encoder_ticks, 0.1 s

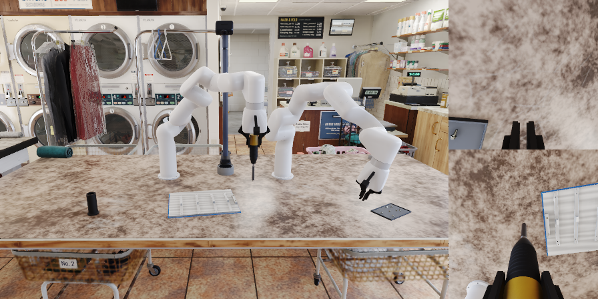R joints 75 42 -56 58 38 102 32, 452 121 309, -14 1 -99, 0 -100 -1, 36. L joints -27 30 -9 100 10 66 -84, 491 607 77, -17 -22 -96, -66 -70 28, 6. Camera 1715 -6 627, -96 0 -27, 0 100 0
2905,2520,1414,2702,2484,3204,2409,36,1738,2394,1950,3183,2158,2800,1096,6

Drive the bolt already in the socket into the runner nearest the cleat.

2905,2520,1413,2700,2484,3205,2410,1,1708,2365,1996,3221,2231,2846,1012,8
